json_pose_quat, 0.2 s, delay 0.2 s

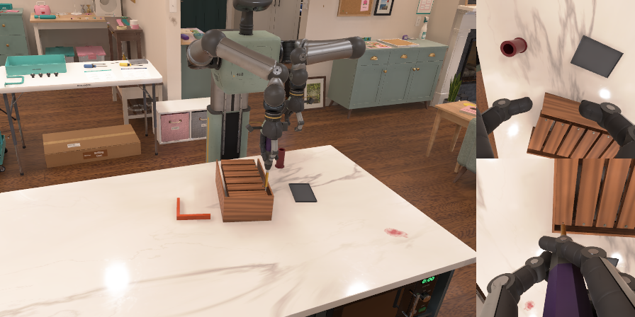R 672 -151 1040, 4 0 -100, -99 13 -4, 23, tips 0 -10 144, 23 -9 141, 0 31 146, -23 -9 141. L 417 89 1022, 0 0 -100, 100 1 0, 50, tips 0 35 130, 23 -100 131, 0 -33 132, -23 -102 129. Base. Camera 1864 -816 1729, -81 36 -46, 38 92 5
{"right": {"position": [0.672, -0.151, 1.040], "rotation": [0.016, -0.660, 0.751, -0.015], "gripper": 0.023, "thumb": [0.000, -0.010, 0.144], "index": [0.023, -0.009, 0.141], "middle": [0.000, 0.031, 0.146], "ring": [-0.023, -0.009, 0.141]}, "left": {"position": [0.417, 0.089, 1.022], "rotation": [0.000, 0.705, 0.709, 0.000], "gripper": 0.050, "thumb": [0.000, 0.035, 0.130], "index": [0.023, -0.100, 0.131], "middle": [0.000, -0.033, 0.132], "ring": [-0.023, -0.102, 0.129]}, "base": [0.000, 0.000, 0.000]}

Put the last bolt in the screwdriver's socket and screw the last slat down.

{"right": {"position": [0.672, -0.150, 1.035], "gripper": 0.008, "thumb": [0.000, 0.014, 0.129], "middle": [0.000, -0.005, 0.132]}, "left": {"position": [0.417, 0.090, 1.022], "thumb": [0.000, 0.035, 0.131], "index": [0.023, -0.103, 0.129], "ring": [-0.023, -0.101, 0.130]}}
